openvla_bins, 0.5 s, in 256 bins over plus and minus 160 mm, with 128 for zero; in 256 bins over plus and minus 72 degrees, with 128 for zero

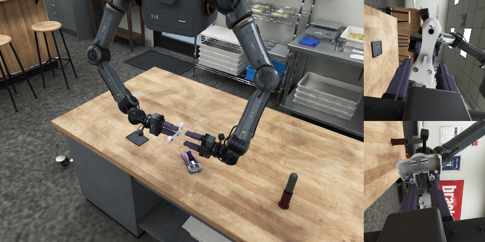R -34 49 1349, 89 33 -32, 13 -85 -51, 23. L 26 80 1315, -89 -32 32, 12 -85 -51, 44. Base. Camera 1077, 2 -81 -59

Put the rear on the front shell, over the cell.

128 128 128 128 128 128 52 109 119 135 128 128 128 52 128 128 128
